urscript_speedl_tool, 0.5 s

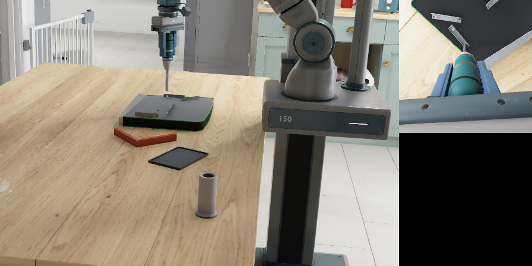R -89 395 2192, 2 100 -1, -66 0 -75, 36. Base. Camera 581, 1 29 96, 100 -4 0

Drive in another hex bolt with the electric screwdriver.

speedl(in_tool([-0.011, 0.006, -0.005, 0.01, -0.02, -0.68]), a=5)
rq_move(195)
set_base([0.000, 0.000, 0.000])
